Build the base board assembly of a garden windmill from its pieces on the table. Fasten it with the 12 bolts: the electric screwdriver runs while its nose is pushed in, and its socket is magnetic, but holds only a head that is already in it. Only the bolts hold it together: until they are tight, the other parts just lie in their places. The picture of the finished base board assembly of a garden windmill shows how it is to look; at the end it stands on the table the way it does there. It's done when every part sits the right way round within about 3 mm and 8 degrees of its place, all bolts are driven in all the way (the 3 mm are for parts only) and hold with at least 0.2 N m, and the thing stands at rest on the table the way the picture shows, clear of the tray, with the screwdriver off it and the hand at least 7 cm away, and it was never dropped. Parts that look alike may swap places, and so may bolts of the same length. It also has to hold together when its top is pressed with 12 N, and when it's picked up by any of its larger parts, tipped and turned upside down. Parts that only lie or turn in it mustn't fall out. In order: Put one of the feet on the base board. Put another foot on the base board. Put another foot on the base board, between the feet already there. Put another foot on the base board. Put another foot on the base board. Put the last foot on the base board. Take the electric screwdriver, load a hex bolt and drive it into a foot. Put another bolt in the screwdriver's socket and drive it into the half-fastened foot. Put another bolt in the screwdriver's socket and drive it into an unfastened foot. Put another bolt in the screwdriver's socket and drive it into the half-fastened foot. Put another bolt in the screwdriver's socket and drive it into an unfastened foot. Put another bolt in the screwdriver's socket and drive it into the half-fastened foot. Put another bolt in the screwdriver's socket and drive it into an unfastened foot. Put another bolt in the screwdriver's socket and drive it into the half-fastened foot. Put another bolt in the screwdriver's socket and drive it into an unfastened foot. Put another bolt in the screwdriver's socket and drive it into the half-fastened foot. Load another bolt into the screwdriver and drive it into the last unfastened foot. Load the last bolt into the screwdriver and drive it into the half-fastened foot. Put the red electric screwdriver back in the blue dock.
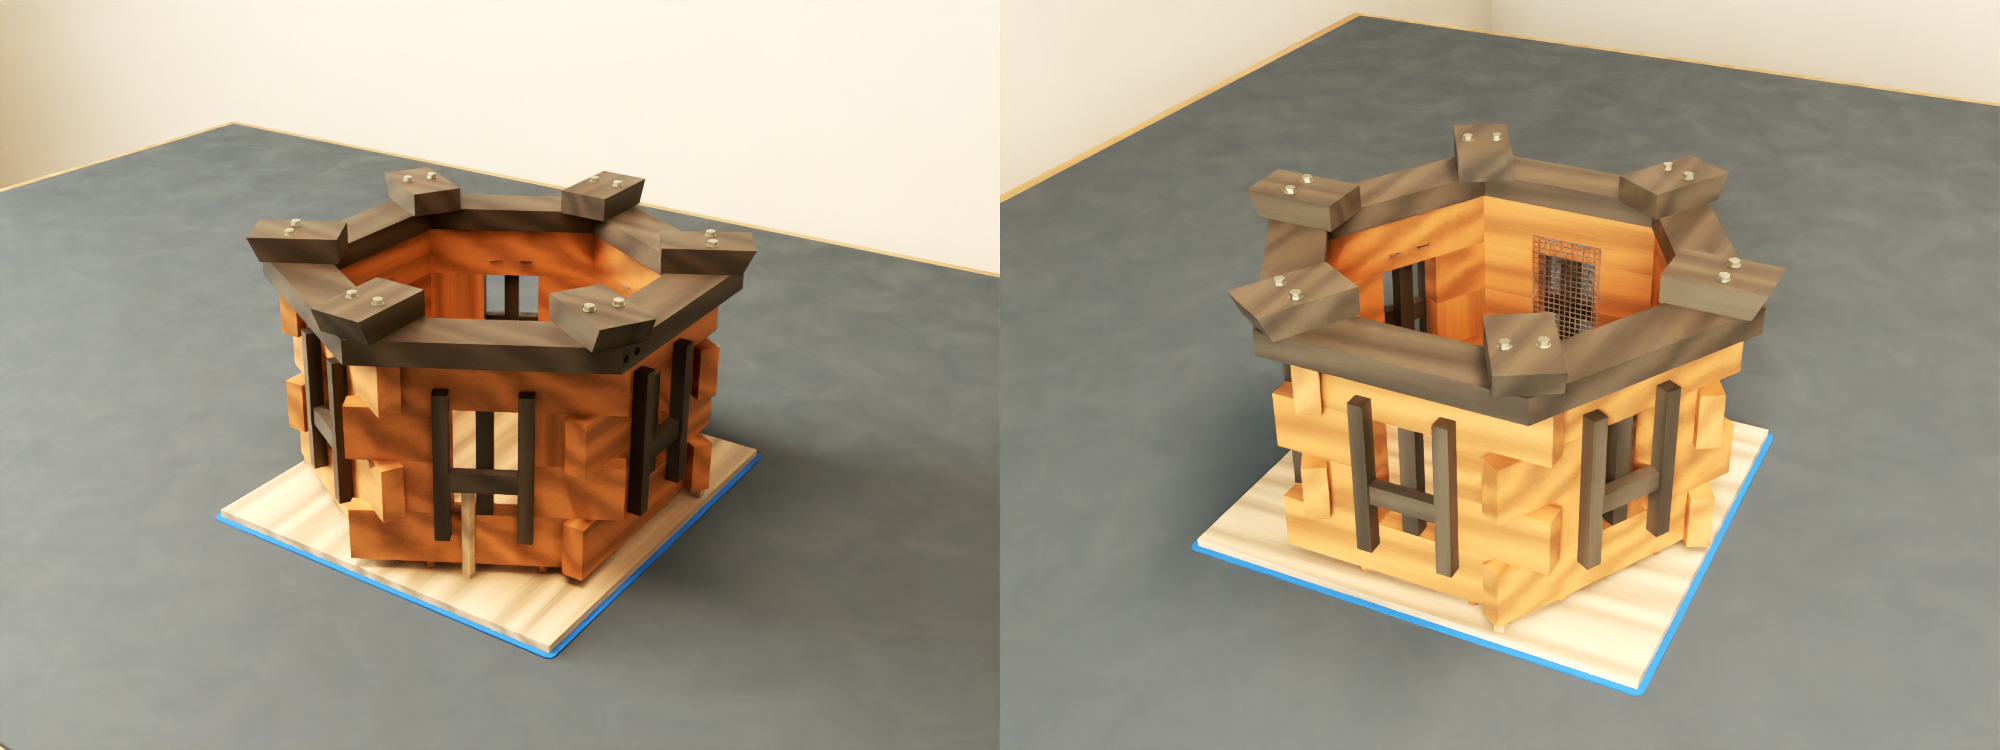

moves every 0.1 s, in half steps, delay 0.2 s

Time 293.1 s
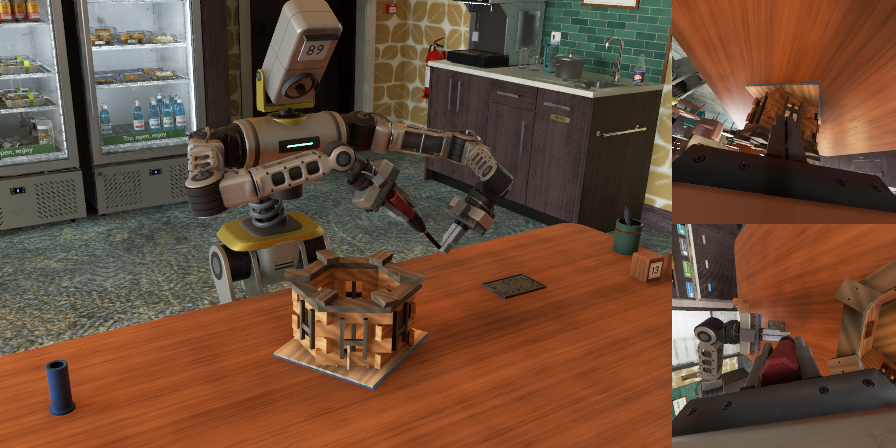C519 R544630638575564518455569443030e435612611 L567661657440575472550509414002e592618744

R501496502483476486500 L500500500502502504500
R501498502484476485500 L500500500503502503500
R499498503488480488500
R499496503493490494500 L498500501500502500500
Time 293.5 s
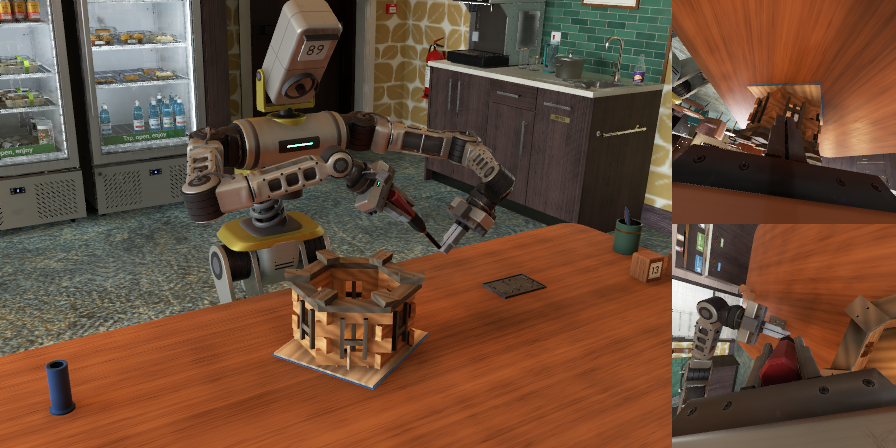C519 R545630638578559523473564428030e433614611 L567661657438574474549511413002e592619743

hold
L500500500
hold
hold
